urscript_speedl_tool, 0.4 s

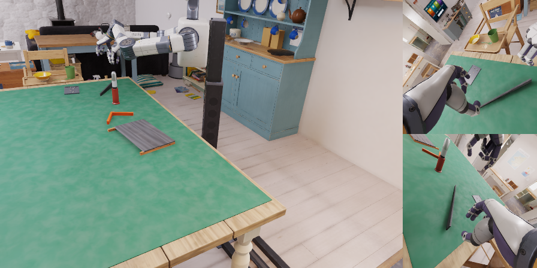R -625 583 2212, -1 99 -17, -39 -16 -91, 36, tips 15 21 124, 23 72 125, 6 72 125, -10 40 66, -21 39 59. L -630 481 1997, 0 100 0, 99 0 -10, 45, tips 18 -10 120, 19 -93 123, 5 -47 100, -10 -40 66, -21 -39 59. Base. Camera 733, 3 46 89, 100 -6 0

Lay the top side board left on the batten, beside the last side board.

speedl(in_tool([0.000, 0.000, 0.000, 0.00, 0.00, 0.00]), a=5) # right
rq_move(159) # right
set_thumb([0.000, 0.000, 0.000]) # right
set_index([0.000, 0.000, 0.000]) # right
set_middle([0.000, 0.000, 0.000]) # right
set_ring([0.000, 0.000, 0.000]) # right
set_little([0.000, 0.000, 0.000]) # right
speedl(in_tool([0.000, 0.000, 0.000, 0.00, 0.00, 0.00]), a=5) # left
rq_move(0) # left
set_thumb([-0.004, 0.024, -0.004]) # left
set_index([0.011, -0.002, 0.001]) # left
set_middle([0.002, -0.071, 0.011]) # left
set_ring([0.000, 0.000, 0.000]) # left
set_little([0.000, 0.000, 0.000]) # left
set_base([0.000, 0.000, 0.000])
